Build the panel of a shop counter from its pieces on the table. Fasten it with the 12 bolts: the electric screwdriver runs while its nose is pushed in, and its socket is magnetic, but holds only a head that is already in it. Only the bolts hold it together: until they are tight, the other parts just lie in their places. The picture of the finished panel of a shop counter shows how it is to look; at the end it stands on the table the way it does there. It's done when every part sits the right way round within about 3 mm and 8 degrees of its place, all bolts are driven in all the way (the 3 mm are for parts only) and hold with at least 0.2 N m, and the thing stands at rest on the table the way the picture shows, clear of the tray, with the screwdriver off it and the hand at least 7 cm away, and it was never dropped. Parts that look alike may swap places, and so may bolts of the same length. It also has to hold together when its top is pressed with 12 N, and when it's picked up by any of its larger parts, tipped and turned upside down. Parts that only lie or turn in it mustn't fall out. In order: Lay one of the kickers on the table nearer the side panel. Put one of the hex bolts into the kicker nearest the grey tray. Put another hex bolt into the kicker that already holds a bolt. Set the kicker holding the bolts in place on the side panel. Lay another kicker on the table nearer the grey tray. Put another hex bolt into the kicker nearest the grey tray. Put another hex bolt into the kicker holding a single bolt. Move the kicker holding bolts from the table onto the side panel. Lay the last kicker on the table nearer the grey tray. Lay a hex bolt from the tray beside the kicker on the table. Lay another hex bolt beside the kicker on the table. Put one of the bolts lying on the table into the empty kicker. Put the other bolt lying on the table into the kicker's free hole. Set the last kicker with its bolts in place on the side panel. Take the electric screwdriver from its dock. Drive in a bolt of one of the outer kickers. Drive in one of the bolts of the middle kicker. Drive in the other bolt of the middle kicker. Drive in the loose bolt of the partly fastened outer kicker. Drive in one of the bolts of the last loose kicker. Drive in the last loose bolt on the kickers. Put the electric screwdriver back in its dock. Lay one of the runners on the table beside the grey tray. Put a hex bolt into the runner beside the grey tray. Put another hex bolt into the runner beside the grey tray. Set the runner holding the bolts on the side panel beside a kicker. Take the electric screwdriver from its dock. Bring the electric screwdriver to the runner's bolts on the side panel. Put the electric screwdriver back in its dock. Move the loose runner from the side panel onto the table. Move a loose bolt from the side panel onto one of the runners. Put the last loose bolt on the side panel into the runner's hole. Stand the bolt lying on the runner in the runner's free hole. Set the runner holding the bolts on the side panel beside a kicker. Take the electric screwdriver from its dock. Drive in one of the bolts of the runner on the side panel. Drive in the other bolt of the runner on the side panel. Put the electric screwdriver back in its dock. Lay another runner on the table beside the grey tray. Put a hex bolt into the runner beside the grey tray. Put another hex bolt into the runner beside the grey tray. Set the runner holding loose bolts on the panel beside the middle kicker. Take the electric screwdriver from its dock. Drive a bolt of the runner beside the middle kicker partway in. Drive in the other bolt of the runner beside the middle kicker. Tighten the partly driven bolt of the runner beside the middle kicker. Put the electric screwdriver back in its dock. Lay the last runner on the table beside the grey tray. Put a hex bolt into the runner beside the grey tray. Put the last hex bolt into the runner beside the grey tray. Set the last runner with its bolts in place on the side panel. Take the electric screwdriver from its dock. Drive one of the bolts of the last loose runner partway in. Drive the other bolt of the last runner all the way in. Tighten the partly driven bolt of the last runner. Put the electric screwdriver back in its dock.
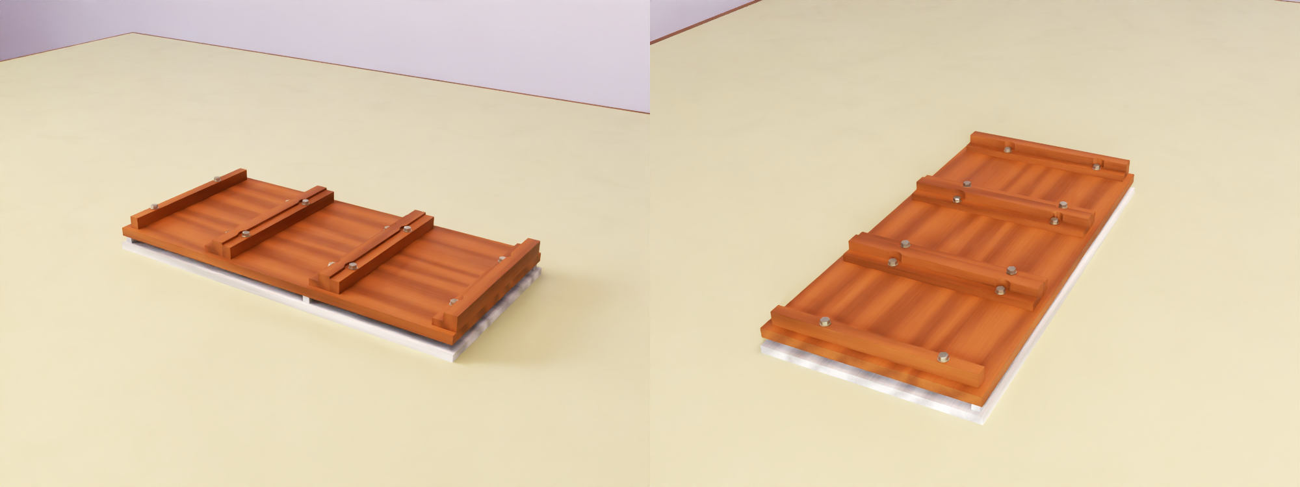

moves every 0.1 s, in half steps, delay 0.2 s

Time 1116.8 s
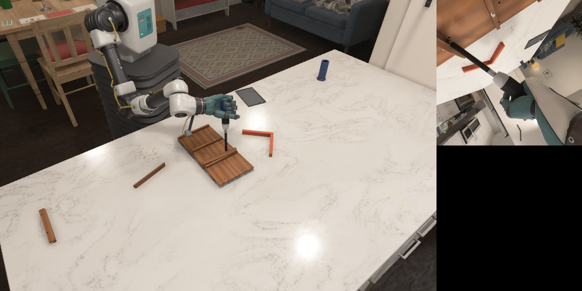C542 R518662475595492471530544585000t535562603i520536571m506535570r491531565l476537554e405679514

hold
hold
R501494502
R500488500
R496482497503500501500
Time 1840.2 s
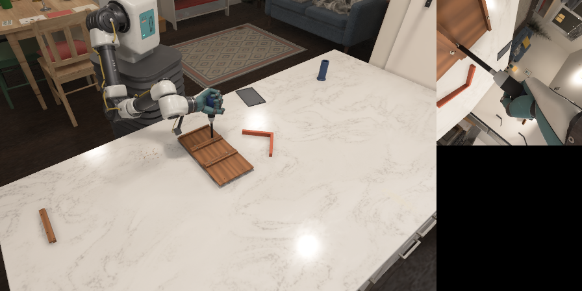C542 R506663483599515493505516599000t536565602i520536572m505535571r491531567l476537554e397676503

R503504501m500510483
R501504502
R501506502
hold
hold
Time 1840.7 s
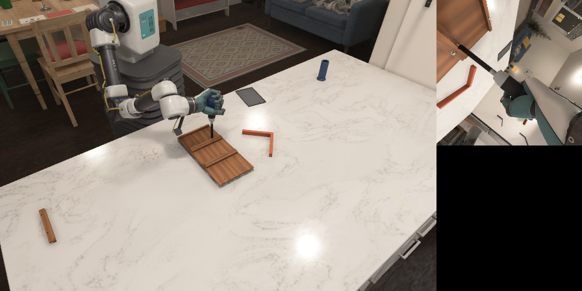C542 R507663483599516493505515599000t536565602i520536572m506535571r491531567l476537554e397676503

hold
R501506502
hold
hold
hold
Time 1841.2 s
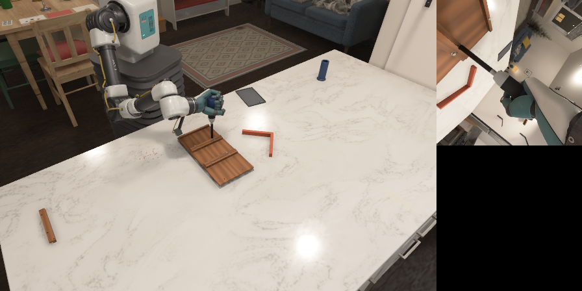C542 R507664483598516493505515599000t536565602i520536572m506535571r491531567l476537554e397676503

hold
Rm499509482
hold
hold
hold
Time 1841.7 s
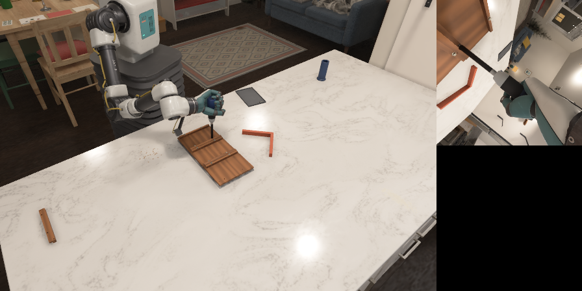C542 R507664483598516493505515599000t536565602i520536572m506535571r491531567l476537554e397676503

Rl504502499
hold
R500504504i500509481
R500506504
Rr498511482
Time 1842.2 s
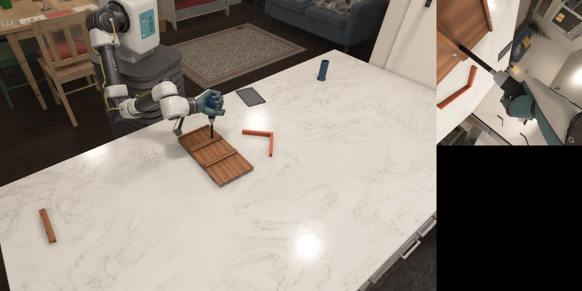C542 R507664483598516493505515599000t536565602i520536572m506535571r491531567l476537554e397676503

R501506502
hold
R501506502
hold
Ri501509481
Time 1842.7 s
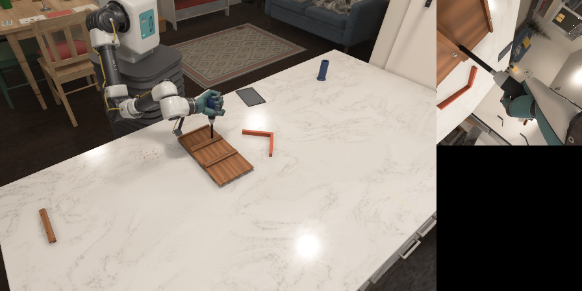C542 R507665483598516493505515599000t536565602i519536572m505535571r491531567l476537554e397676503

R501506502
hold
hold
R501506502
hold
